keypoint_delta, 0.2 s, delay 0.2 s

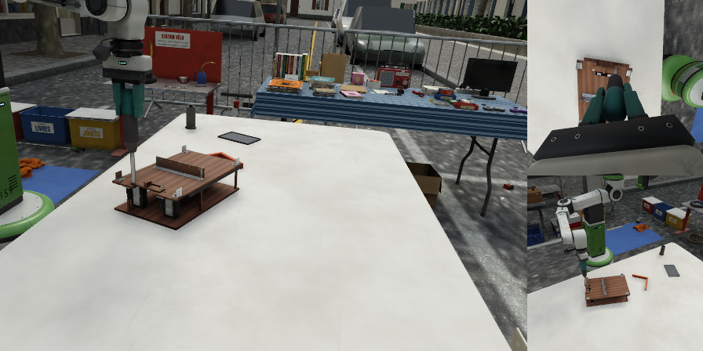R -289 241 973, 0 100 -3, -99 0 13, 32. Base. Camera 1266, 2 36 93, 100 -7 0

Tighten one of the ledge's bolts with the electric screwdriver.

R500498499467501505531501497
